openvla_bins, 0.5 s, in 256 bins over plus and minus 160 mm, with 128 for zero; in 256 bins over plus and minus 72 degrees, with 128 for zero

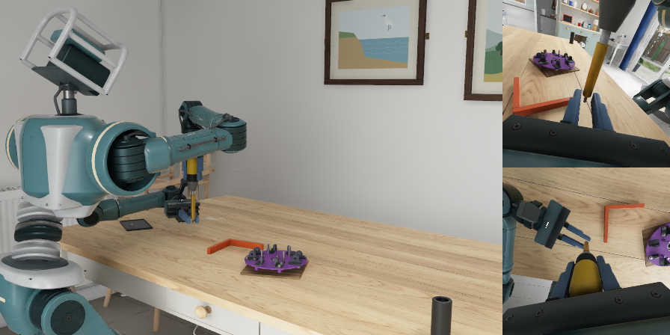R -186 28 1903, 0 99 15, 95 5 -32, 36. L -191 168 1930, 44 32 -84, -89 4 -45, 18. Base. Camera 543, 0 -99 -14

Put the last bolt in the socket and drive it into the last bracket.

157 121 94 128 128 128 0 99 132 167 135 120 146 29 128 128 128
